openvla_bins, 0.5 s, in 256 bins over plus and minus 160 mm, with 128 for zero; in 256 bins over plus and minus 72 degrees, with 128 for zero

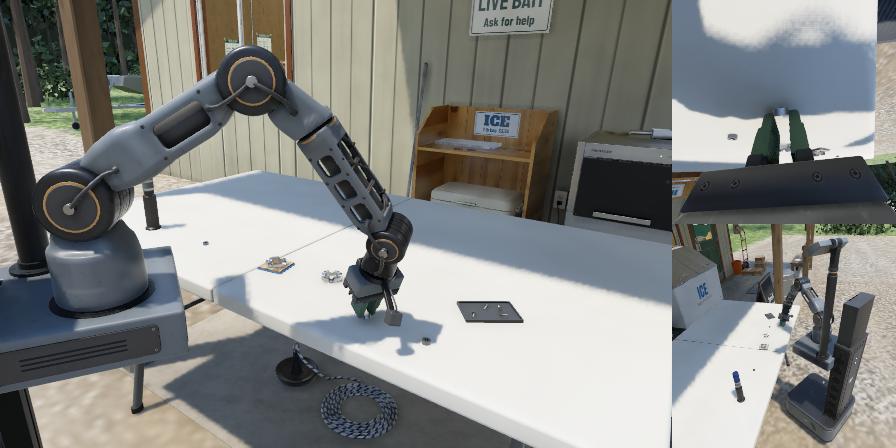R 55 163 907, -20 74 64, -89 14 -44, 15. Base. Camera 475, 0 -95 -32

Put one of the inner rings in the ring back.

126 132 133 91 134 110 35 128 128 128
